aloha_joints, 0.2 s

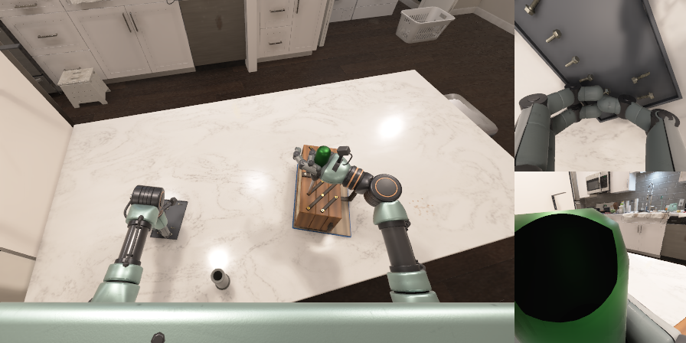R joints -5 14 107 92 -53 18, 519 -108 298, 57 82 -4, 82 -57 -2, 0, tips 0 6 137, 12 -31 60, -12 -31 61. L joints -2 10 90 -3 -89 49, 403 352 2, -2 22 -98, -66 -73 -15, 0, tips 0 6 127, 12 -5 128, -12 -5 129. Torso joints 796. Base. Head 0 56. Camera 122 1 786, 56 0 -83, 0 -100 0
[-0.028, 0.178, 1.570, -0.045, -1.559, 0.851, 0.00, 0.000, 0.006, 0.127, 0.012, -0.005, 0.128, -0.012, -0.005, 0.129, -0.092, 0.250, 1.873, 1.613, -0.919, 0.311, 0.00, 0.000, 0.006, 0.137, 0.012, -0.031, 0.060, -0.012, -0.031, 0.061, 0.796, 0.000, 0.000, 0.000, 0.001, 0.977]

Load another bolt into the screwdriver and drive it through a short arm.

[-0.026, 0.177, 1.563, -0.048, -1.558, 0.850, 0.00, 0.000, 0.006, 0.128, 0.012, -0.004, 0.129, -0.012, -0.004, 0.129, -0.096, 0.246, 1.852, 1.641, -0.917, 0.276, 0.00, 0.000, 0.018, 0.130, 0.011, 0.011, 0.021, -0.011, 0.011, 0.020, 0.795, 0.000, 0.000, 0.000, 0.001, 0.979]
